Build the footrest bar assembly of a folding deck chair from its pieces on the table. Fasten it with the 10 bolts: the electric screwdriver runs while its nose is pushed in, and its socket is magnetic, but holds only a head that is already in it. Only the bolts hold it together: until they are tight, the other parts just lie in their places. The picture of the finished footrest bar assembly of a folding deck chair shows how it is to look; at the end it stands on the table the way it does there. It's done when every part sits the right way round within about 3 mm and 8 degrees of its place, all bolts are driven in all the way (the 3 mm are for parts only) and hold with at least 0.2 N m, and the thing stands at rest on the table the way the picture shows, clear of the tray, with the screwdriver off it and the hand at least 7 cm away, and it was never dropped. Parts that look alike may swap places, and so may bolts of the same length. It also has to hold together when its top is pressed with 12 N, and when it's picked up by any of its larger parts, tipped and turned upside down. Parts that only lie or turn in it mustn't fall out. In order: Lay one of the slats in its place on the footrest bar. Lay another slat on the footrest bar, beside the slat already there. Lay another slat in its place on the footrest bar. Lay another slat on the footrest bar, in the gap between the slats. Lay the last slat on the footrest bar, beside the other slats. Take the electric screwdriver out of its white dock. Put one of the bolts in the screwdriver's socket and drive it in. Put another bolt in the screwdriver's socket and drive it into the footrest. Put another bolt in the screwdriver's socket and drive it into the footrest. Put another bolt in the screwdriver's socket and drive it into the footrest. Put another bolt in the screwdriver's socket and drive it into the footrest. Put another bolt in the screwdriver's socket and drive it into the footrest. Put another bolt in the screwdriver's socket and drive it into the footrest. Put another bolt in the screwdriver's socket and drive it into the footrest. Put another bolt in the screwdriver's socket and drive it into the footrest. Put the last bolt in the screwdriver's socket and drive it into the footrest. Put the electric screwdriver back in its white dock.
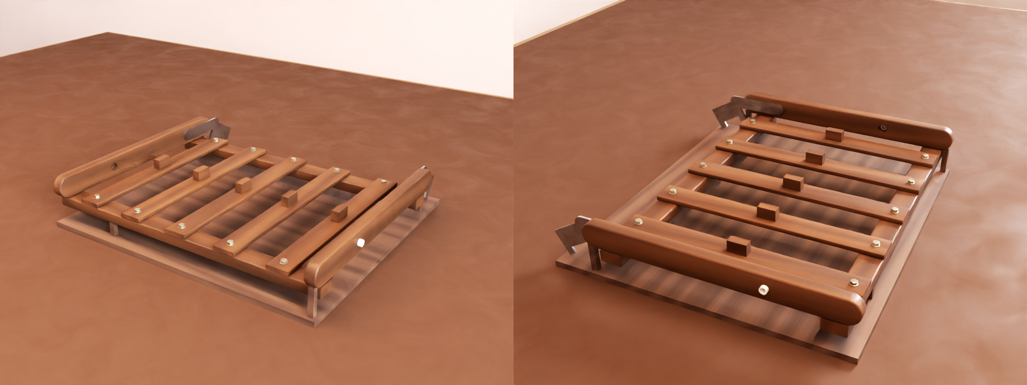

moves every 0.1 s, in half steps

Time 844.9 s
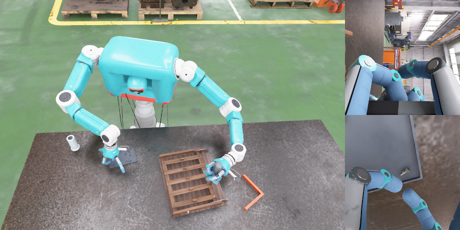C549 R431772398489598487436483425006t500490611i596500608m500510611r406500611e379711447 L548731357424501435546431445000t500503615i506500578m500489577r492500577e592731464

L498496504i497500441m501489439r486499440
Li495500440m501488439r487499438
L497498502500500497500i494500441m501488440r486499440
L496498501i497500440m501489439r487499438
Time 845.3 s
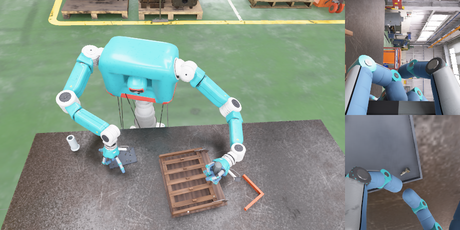C549 R431772398488598487436483425006t500490611i596500608m500510611r406500611e379711447 L547731357424501435546430445000t500503615i506500578m500489577r492500577e592731464

Li496500442m501488439r486499440
L502496499i498500441m501488440r487499438
L503498500i497500442m501489439r486499440
L504498502i495500440m501488439r487499438
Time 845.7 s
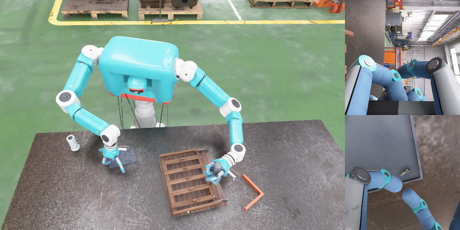C549 R431772398488598487436483426006t500490611i596500608m500510611r406500611e379711447 L547732357424502435546430445000t500503615i506500578m500489577r492500577e592731464

L504496502i498500440m501489439r486499440
L505496504i497500441m501488439r487499438
Li495500440m501488440r486499440
L500496503i494500441m501489439r487499438
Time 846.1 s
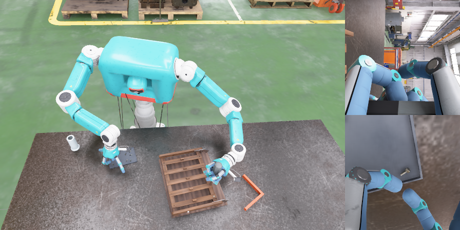C549 R431772398489598487436483426006t500490611i596500608m500510611r406500611e379711447 L548731357424501435546430445000t500503615i506500578m500489577r492500577e592731464

Li497500440m501488439r486499440
L498496501i496500442m501488440r487499438
L500494500i498500441m501489439r486499440
Li497500442m501488439r487499438
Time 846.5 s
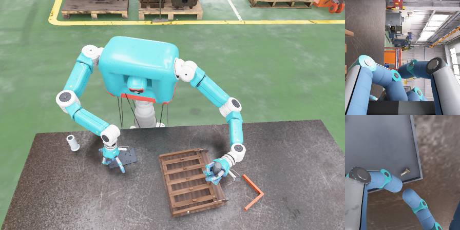C549 R431772398489598487436483425006t500490611i596500608m500510611r406500611e379711447 L547732357424502435546430445000t500503615i506500578m500489577r492500577e592731464

Li495500440m501488440r486499440
Li498500440m501489439r487499438
Li497500441m501488439r486499440
Li495500440m501488440r487499438
Li494500441m501489439r486499440
Li497500441m501488439r487499438e496510501
Li496500442m501488440r486499440
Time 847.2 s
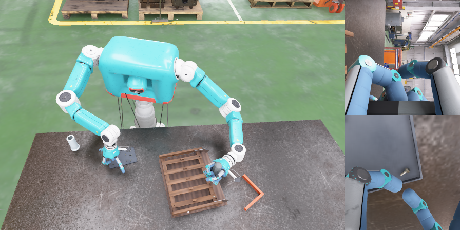C549 R431772398488598487436483425006t500490611i596500608m500510611r406500611e379711447 L548731356424501435546430445000t500503615i506500578m500489577r492500577e591732464

Li498500441m501489439r487499438
Li497500442m501488439r486499440
Li495500440m501489439r487499439
Li498500440m501488439r486499440
Li497500441m501489439r487499438
Li495500440m501488439r486499440
Li494500441m501488440r487499438
Li497500441m501489439r486499440
Li496500442m501488439r487499438
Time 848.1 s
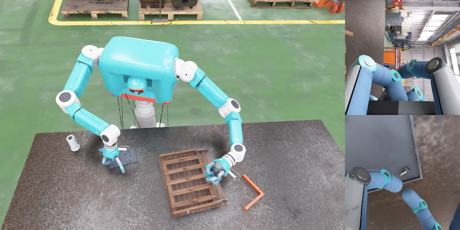C549 R431772398488598487436483425006t500490611i596500608m500510611r406500611e379711447 L548731356424501435546430445000t500503615i506500578m500489577r492500577e591733464

Li498500441m501488440r486499440
Li497500442m501489439r487499438
Li495500440m501488439r486499440
Li498500440m501489439r487499439
Li497500441m501488440r486499440
Li495500440m501489439r487499438
Li494500441m501488439r486499440
Li497500441m501489439r487499438
Li496500442m501488439r486499440
Li498500441m501488440r487499438
Li497500442m501489439r486499440
Li495500440m501488440r487499439
Li498500440m501488439r486499440
Li497500441m501489439r487499439
Li495500440m501489439r486499440
Li494500441m501488440r487499439
Li497500441m501489439r486499440
Li496500442m501488439r487499438
Li498500441m501488440r486499440
Li497500442m501488439r487499438
Li495500440m501489439r486499440
Li498500440m501488440r487499439
Li497500441m501488439r486499440
Li495500440m501488440r487499439
Li494500441m501488439r486499440
Li497500441m501489439r487499439
Li496500442m501488440r486499440
Li498500441m501489439r487499439
Li497500442m501488440r486499440
Li495500440m501488439r487499439
Li498500440m501489439r486499440
Li497500441m501489439r487499439
Li495500440m501488439r486499440
Li494500441m501489439r487499439
Li497500441m501488440r486499440
Li496500442m501489439r487499438
Li498500441m501488439r486499440
Li497500442m501489439r487499439
Li495500440m501488440r486499440
L500496503i498500440m501488439r487499439
L500498503i497500441m501489439r486499440
L500498500i495500440m501489439r487499439
Li494500441m501488440r486499440
L500498500i497500441m501489439r487499439
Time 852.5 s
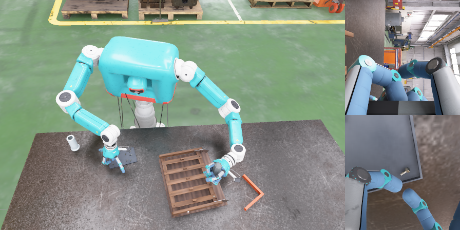C549 R431772398489598487436483426006t500490611i596500608m500510611r406500611e379711447 L547732356424501435546430445000t500503615i506500578m500489577r492500577e591733463

Li496500442m501489439r486499440
L501498502i498500441m501488440r487499439
L501498504i497500442m501488439r486499440
L501496504i495500440m501489439r487499439
L501496504i498500440m501489439r486499440
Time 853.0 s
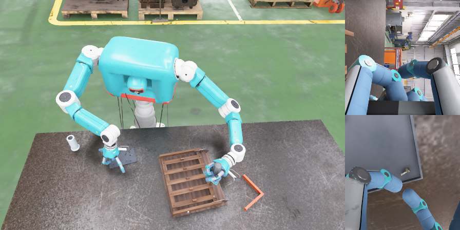C549 R431772398489598487436483426006t500490611i596500608m500510611r406500611e379711447 L547732356424502435546430445000t500503615i506500578m500489577r492500577e591733464

L501496504i497500441m501488440r487499439
Li495500440m501489439r486499440
Li494500441m501488439r487499439
L501494502i497500441m501488440r486499440
Li496500442m501489439r487499439
Li498500441m501488439r486499440
L501494502i497500442m501489439r487499439
Li495500440m501488439r486499440
Li498500440m501489439r487499439
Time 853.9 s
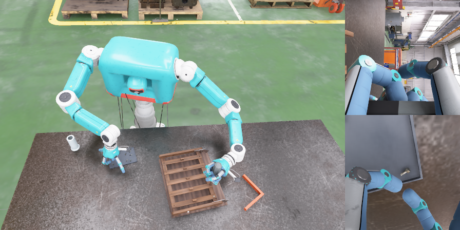C549 R431772398488598487436483425006t500490611i596500608m500510611r406500611e379711447 L547732356424501435546430445000t500503615i506500578m500489577r492500577e591733464

Li497500441m501488440r486499440
Li495500440m501489439r487499439
Li494500441m501488440r486499440
Li497500441m501488439r487499439
Li496500442m501488440r486499440
Li498500441m501488439r487499439
Li497500442m501489439r486499440
Li495500440m501489439r487499439
Li498500440m501488440r486499440
Li497500441m501488439r487499439
Li495500440m501489439r486499440
Li494500441m501488440r487499439
Li497500441m501488439r486499440
Li496500442m501489439r487499439
Li498500441m501489439r486499440
Li497500442m501488440r487499439
Li495500440m501488439r486499440
Li498500440m501489439r487499439
Li497500441m501489439r486499440
Li495500440m501488440r487499439
Li494500441m501488439r486499440
Li497500441m501489439r487499439
Li496500442m501489439r486499440
Li498500441m501488440r487499439
Li497500442m501488439r486499440
Li495500440m501489439r487499439
Li498500440m501489439r486499440
L501500502i497500441m501488440r487499439
L501504502i495500440m501488439r486499440
L500508503i494500441m501489439r487499439
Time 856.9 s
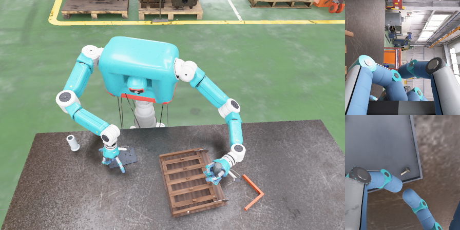C549 R431772398489598487436483426006t500490611i596500608m500510611r406500611e379711447 L547732356424501435546430445000t500503615i506500578m500489577r492500577e591733464

L500510503i497500441m501489439r486499440
Li496500442m501488440r487499439
Li498500441m501489439r486499440
Li497500442m501488440r487499439
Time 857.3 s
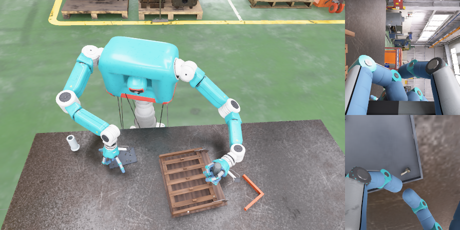C549 R431772398489598487436483426006t500490611i596500608m500510611r406500611e379711447 L547732356424502435546430445000t500503615i506500578m500489577r492500577e591733464

L501506502i495500440m501488439r486499440
Li498500440m501489439r487499439
Li497500441m501489439r486499440
L502508503i495500440m501488440r487499439
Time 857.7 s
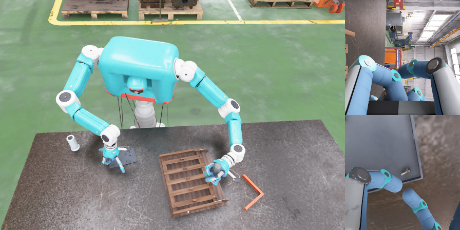C549 R431772398489598487436483426006t500490611i596500608m500510611r406500611e379711447 L547732356424502435546430445000t500503615i506500578m500489577r492500577e591733463

Li494500441m501488439r486499440
Li497500441m501489439r487499439
Li496500442m501488440r486499440
Li498500441m501489439r487499439
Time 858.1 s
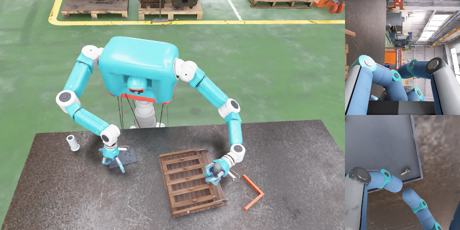C549 R431772398489598487436483426006t500490611i596500608m500510611r406500611e379711447 L547733356424502435546430445000t500503615i506500578m500489577r492500577e591733464

Li497500442m501488439r486499440
Li495500440m501489439r487499439
L501508502i498500440m501489439r486499440
Li497500441m501488440r487499439
